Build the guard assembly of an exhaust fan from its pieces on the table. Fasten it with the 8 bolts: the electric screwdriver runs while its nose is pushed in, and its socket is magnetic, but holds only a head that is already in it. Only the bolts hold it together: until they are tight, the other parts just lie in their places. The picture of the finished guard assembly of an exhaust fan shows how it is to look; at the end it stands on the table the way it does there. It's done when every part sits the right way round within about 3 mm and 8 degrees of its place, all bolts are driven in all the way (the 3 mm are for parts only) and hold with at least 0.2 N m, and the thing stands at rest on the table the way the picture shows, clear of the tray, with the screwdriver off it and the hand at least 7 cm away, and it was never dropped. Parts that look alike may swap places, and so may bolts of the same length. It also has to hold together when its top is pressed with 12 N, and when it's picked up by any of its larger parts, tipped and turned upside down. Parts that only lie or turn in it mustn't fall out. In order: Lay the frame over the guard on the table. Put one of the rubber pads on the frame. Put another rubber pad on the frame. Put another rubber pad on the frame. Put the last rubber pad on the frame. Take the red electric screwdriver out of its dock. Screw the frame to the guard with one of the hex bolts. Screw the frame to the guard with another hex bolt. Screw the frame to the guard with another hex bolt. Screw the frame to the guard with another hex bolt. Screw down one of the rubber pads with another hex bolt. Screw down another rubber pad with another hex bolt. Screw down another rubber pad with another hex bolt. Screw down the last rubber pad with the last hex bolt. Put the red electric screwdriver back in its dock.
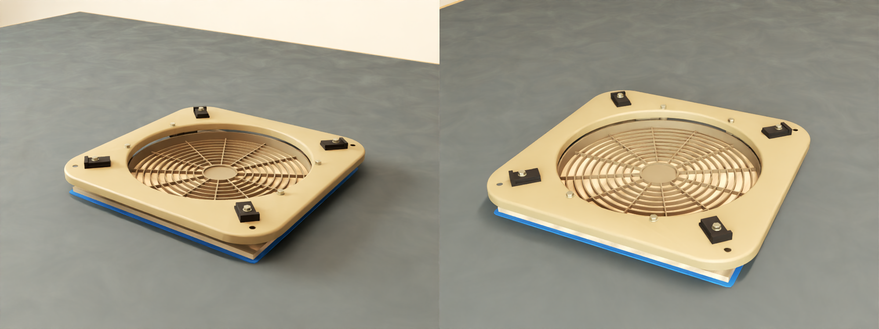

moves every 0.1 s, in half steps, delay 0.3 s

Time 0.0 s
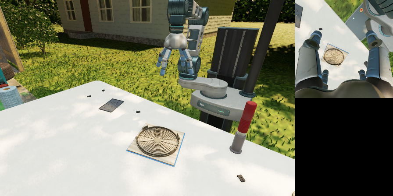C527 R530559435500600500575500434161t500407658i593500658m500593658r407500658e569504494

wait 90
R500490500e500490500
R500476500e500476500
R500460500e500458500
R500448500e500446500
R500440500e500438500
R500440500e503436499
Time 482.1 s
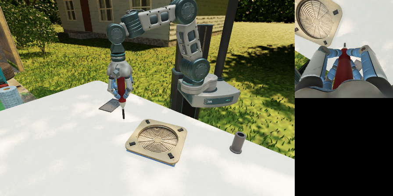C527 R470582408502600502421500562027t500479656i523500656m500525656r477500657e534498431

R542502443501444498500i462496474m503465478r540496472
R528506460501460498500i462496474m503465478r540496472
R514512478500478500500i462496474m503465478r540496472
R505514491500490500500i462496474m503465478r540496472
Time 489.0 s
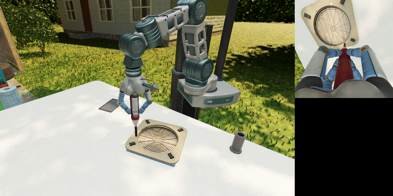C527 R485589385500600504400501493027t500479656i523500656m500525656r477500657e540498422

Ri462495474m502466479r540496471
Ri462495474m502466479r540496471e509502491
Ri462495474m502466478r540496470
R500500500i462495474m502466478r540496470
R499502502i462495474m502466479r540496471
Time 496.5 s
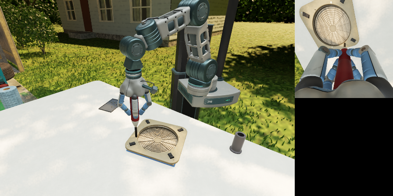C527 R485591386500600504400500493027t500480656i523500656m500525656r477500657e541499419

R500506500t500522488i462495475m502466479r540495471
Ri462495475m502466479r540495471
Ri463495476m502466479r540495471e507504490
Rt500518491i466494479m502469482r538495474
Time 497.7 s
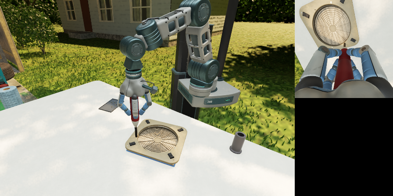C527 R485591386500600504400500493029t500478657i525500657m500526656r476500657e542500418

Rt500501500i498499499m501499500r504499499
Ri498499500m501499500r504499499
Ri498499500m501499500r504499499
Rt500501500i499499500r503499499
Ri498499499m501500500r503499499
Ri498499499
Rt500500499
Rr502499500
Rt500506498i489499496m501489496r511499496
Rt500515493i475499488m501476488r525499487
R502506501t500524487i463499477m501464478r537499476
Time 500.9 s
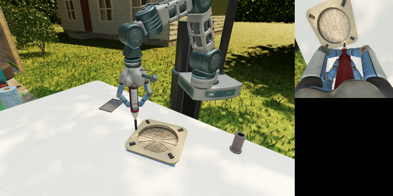C527 R485581386500600504400501493028t500480656i524500657m500526656r477500657e542489418

R499498506499504502500m501463476
R491500522499520502500m501463476
R478502545499540502500m501463476
R466504568497562501500m501463476
R458506584497576501500m501463476
R454506591499582502500i461500474m501463476
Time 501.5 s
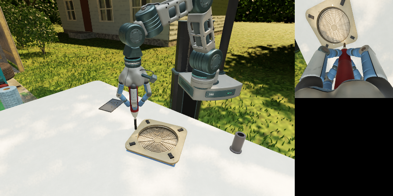C527 R484581388500600504400500498028t500479656i524500657m500526656r477500657e542488418

R452508590499582502500m501463476
R450504589499582502500m502463476
R449502591498582499500m502463476
R448504593498582499500m502463476
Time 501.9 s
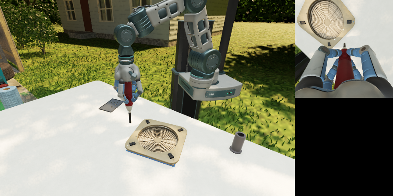C527 R475583406501600502416499554028t500479656i524500657m500526656r477500657e536489426

R448504593499582502500m502463476
R447502592500584500500m502463476
R447500592500584500500m502463476
R448504593500582500500m502463476
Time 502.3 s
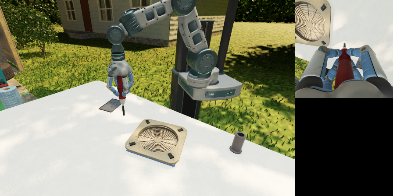C527 R464585425502600501460500592028t500479656i524500657m500526656r477500657e527491433

R452506590500580500500m502463476
R452506586500580500500m502463476
R452508578501574498500m502463476
R459514564501560498500m502463476
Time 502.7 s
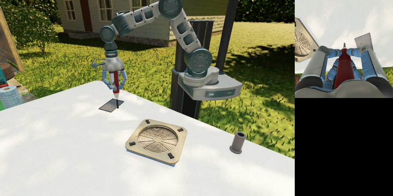C527 R453586444503600499519500598028t500479656i524500657m500526656r477500657e517495442

R470518548500542500500m502463476
R485520524499522502500m502463476
R495518509m502463476
R500514500m502463476
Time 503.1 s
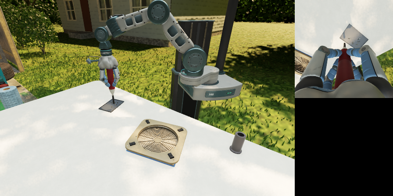C527 R444589459504600498563499578028t500479656i524500657m500526656r477500657e508501450

R500506500m502463476
R500502500m502463476
R500502500m502463476
Rm502463476
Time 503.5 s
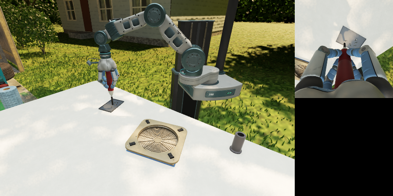C527 R442593461503600497568500574028t500479656i524500657m500526656r477500657e507502451

Rm502463476
Rm502463476
Rm502463476
Rm502463476
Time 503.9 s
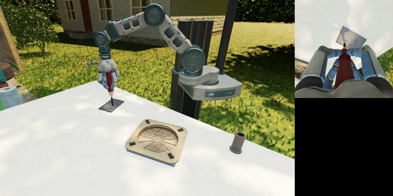C527 R442593461503600497567500574028t500479656i524500656m500526656r477500657e507502451

Rm502463476
Rm502463476
Rm502463476
Rm502463476
Rm502463475
Rm502463475
Rm502463475
Rt501522487m502463475
Rm502463475
Rm502463475
Rm503463475
Rm503463475
Rm503463475
R500496500501500498500i461500473m503463475
Rm503463475
Rm503463475
R502498501m503463475
Rm503463475
Rm503463475
Rt501522488m503463476
Rt501522488m503463476
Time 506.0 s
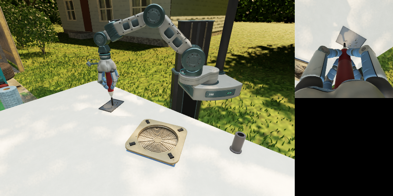C527 R442593461503600498567499574028t500479656i524500656m500526656r477500657e506502451

Rm503463475
R502496501499488502500m503463475r538500474
R501496503501470503500m503463475
R499496506501452503500t501522488m503463476
R496496507502436501500t501522488m503463476
R498496508502426501500t501522488m503463476
R499496506500422500500t501522488m503463476
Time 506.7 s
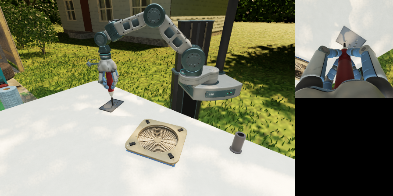C527 R442593461503600498556500583028t500479656i524500656m500526656r477500657e507502451

R499496506500420500500t501522488m503463476
R498496508502420501500t501522488m503463476
R499496506502420501500t501522488m503463476
R499494506500420500500t501522488m503463476
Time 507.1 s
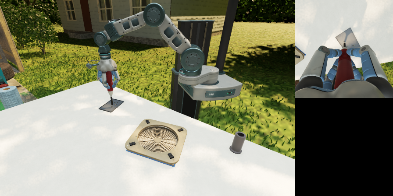C527 R442593463503600500507500600028t500479656i524500656m500526656r477500657e506501452

R496496507500426500500t501522488m503463476
R496498507500436500500t501522488m503463476
R498498504501446498500t501522488m503462476
R497496505503458499500t501522488m503462476r538500475
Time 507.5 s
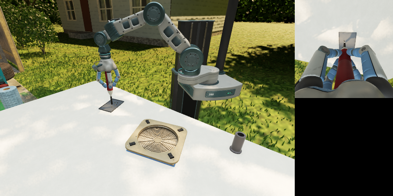C527 R441593464502600502451499587028t500479656i524500656m500526656r477500657e506500453

R498496504502474501500t501522488m503463476
R500498500t501522488m503463476
Rt501522488i460500472m503462475
Rt501522488m503462475
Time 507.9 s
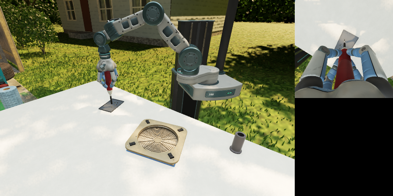C527 R440593465501600503424499565028t500479656i524500656m500526656r477500657e505500453

R500496500500500500500t501522488m503462475
Rt501522488m503462475
Rt501522488m503462475
Rt501522488m503462475
Rt501522488m503462475
Rt501522488m503462475
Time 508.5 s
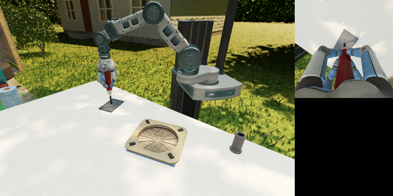C527 R440593465501600503422499563028t500479656i524500656m500526656r477500657e505500453

Rt501522488m503462475
Rt501522488m503462475
Rt501522488m503462475
Rt501522488m503462475
Rt501522488m503462475
Rt501522488m503462475
Rt501522488m503462475
Rt501522488m503462475
Rt501522488m503462475
Rt501521488m503462475
Rt501521488m503462475
Rt501521488m503462475
R501498498t501521488m503462475
R502504492t501521488m503462475
R506510485t501521488m503462475
R505510487t501521488m503462475
R503506495t501521488m503462475
R502502501t501521488m503462475
R502500501t501521488i460500471m503462475
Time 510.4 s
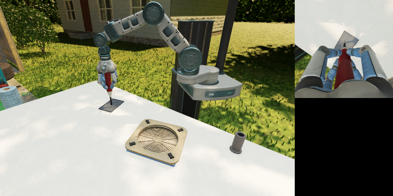C527 R441595463501600503422499563028t500479656i524500656m500526656r477500657e505500452

Rt501521488m503462475
R500498500t501521488m503462475
Ri460500472m503462475
Rm503462475
Rt501521489m503462475
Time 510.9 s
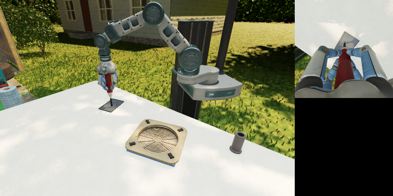C527 R441596463501600503422499563028t500479656i524500656m500526656r477500657e505501452

Rt501521489m503462475
Rt501521489m504462475
R502498501t501521488m504462475
R502500501t501521488m504462475
Rt501521488m504462475
R495500497500506500500t501521489m504462475
R480500494500522500500t501521489m504462475
R469500490500534500500t501521489m504462475
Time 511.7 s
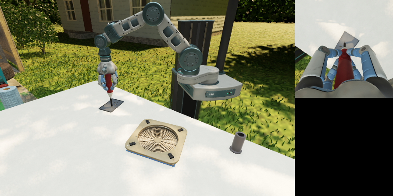C527 R441596463501600503422499563028t500479656i524500656m500526656r477500657e505501452

R464500490500538500500t501521489m504462475
R464500490500538500500t501521489m504462475
R466500491499538502500t501521489m504462475
R466500491499538502500t501521489m504462475r537500476
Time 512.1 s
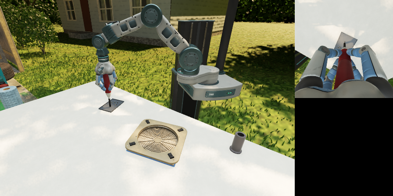C527 R437596462502600503434499575028t500479656i524500656m500526656r477500657e501504452

R464500490499538502500t501521489m504462475
R469500490499546502500t501521489m504462475
R481500497500562500500t501521489m504462475
R494500499500576500500t501521489i460500471m504462475
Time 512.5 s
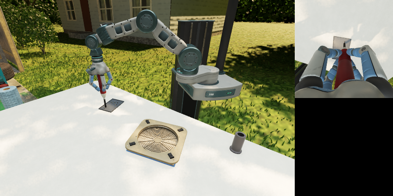C527 R431596460503600502454499589028t500479656i524500656m500526656r477500657e497509452

R497498501501582503500t501521489m504462475
R500498500501584503500t501521489i460500472m504462475
R499498502500584500500t501521489m504462475
R497498501500568500500t501521489m504462475
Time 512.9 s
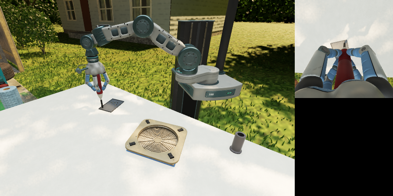C527 R426596459503600501503499600028t500479656i524500656m500526656r477500657e494513452

R493498501500536500500t501521489m504462475
R495498497t501521489m504462475
R496498498t501521489m504462475
Rt501521489m504462475
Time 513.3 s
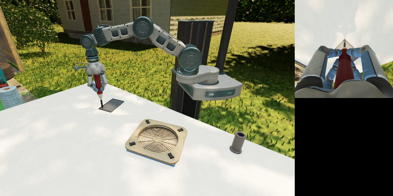C527 R426596459503600500552499585028t500479656i524500656m500526656r477500657e493515453

Rt501521489m504462475
Rt501521489i460500471m504462475
Rt501521489m504462475
Rt501521489m504462475
Rt501521489m504462475
Rt501521489m504462475
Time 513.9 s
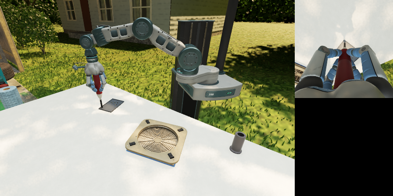C527 R425596459503600500553499585028t500479656i524500656m500526656r477500657e493515453

Rt501521489m504462475
Rt501521489m504462475
Rt501521489m504462475
Rt501521489m504462475
Rt501521489m504462475
Rt501521489m504462475
Rt501521489m504462475
Rt501521489m504462475
Rt501521489m504462475
R498498499499492502500t501521489m504462475
R497500496499478502500t501521489m504462475
R499498497500466500500t501521489m504462475
R502498496500458500500t501521489m504462475
R501500498500466500500t501521489m504462475
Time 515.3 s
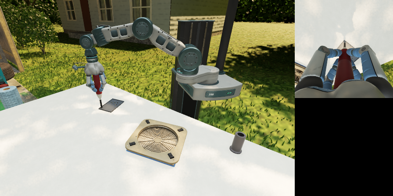C527 R424596459503600499547499588028t500479656i524500656m500526656r477500657e493515453

Rt501521489i460500472m504462475
R500498500500496500500t501521489m504462475
Rt501521489m504462475
Rt501521489m504462475
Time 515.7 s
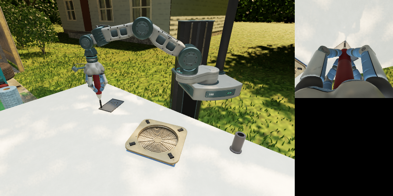C527 R425596458503600500527499596028t500479656i524500656m500526656r477500657e493515452

Rt501521489m504462475
Rt501521489m504462475
Rt501521489m504462475
Rt501521489m504462475
Rt501521489m504462475
Rt501521489m504462475
Rt501521489m504462475
Rt501521489m504462475
Rt501521489m504462475
Rt501521489m504462475
Rt501521489m504462475
Rt501521489m504462475
Rt501521489m504462475
R504496500501500503500t501521489m504462475
R520488506497502514500t501521489m504462475
R540482510494502528500t501521489m504462475
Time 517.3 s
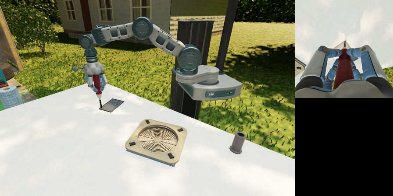C527 R425596458503600500527499596028t500479656i524500656m500526656r477500657e493515452

R566486517489504542500t501521489m504462475
R582498521486504552500t501521489m504462475
R588518526481506558500t501521489m504462475
R588532526475508559500t501521489i460500471m504462475
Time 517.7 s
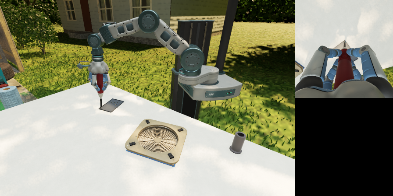C527 R431595460485599496528508596028t500479656i524500656m500526656r477500657e507503451

R580546529469508558500t501521489m504462475
R568552529466506555500t501521489m504462475
R555554529469506549500t501521489i460500472m504462475
R544550528472504544500t501521489m504462474
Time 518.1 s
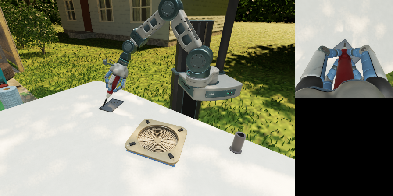C527 R448601465446582482523535591027t500479656i524500656m500526656r477500657e527496458

R533542520477502535500t501521489m504462474
R521532516482502525500t501521489m504462474
R511518506491500513500t501521489m504462475
R505506503t501521489m504462475
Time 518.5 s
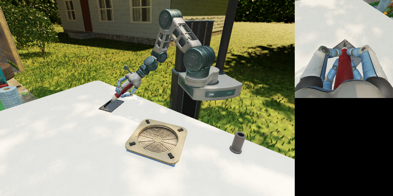C527 R456611470423556471511558581027t500480656i524500656m500526656r477500657e529512483

Rt501521489m504462475
R502500501498500499500t501521489m504462475
Rt501521489m504462475
Rt501521489m504462475
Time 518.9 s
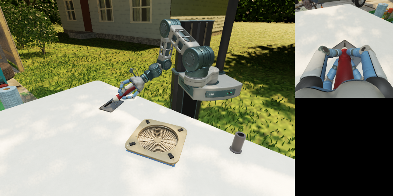C527 R458613471419550469508561579027t500480656i524500656m500526656r477500657e530518489

Rt501521489m504462474
Rt501521489m504462474
Rt501521489m504462474
Rt501521489m504462475
Rt501521489m504462475
Rt501521489m504462474
Rt501520489m504462474
Rt501520489m504462474
Rt501520489m504462474
Rt501521489m504462474
Rt501521489m504462474
Rt501520489m504462474
Rt501520489m504462474
R500498500t501520489m504462474
R496498498t501520489m504462474
R490498497t501520489m504462474
R488498496t501520489m504462474
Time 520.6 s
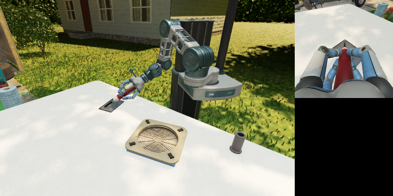C527 R458613471420550468508562578027t500479656i524500656m500526656r477500657e530518489

R488500498t501520489m504462474
R491500500t501520489m504462474
R492500498t501520489m504462474
R495498497t501520489m504462474
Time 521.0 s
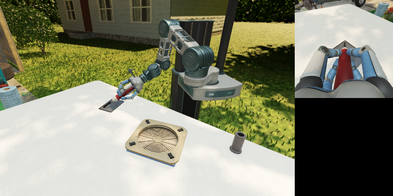C527 R456613470420550468508562578027t500479656i524500656m500526656r477500657e528518488

R495496497t501520489m504462474
Rt501520489m504462474
Rt501520489m504462474
Rt501520489m504462474
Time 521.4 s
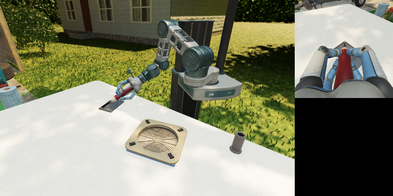C527 R454613469420550468508562578027t500479656i524500656m500526656r477500657e527519488

Rt501520489m504462474
Rt501520489m504462474
Rt501520489m504462474
Rt501520489m504462474
Rt501520489m504462474
Rt501520489m504462474
Rt501520489m504462474
Rt501520489m504462474
Rt501520489m504462474
Rt501520489m504462474
Rt501520489m504462474
Rt501520489m504462474
R500500500t501520489m504462474
R500502500t501520489m504462474
R500502500t501520489m504462474
Rt501520489m504462474
R500500500t501520489m504462474
R500500500520488509500t501520489m504462474
